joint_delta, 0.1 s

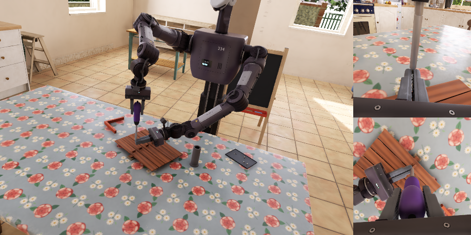R joints 114 25 -128 73 -70 28 -73, 596 -216 256, 0 0 -100, 47 -88 0, 35. L joints 55 -2 -117 52 34 -15 -102, 589 -208 87, 70 -69 -19, -71 -71 0, 2. Torso joints 764. Base. Camera 1495 277 781, -84 -28 -46, -37 92 12

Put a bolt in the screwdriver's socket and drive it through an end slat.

R500500501499500502499465 L501502500504501499499511 B500500500
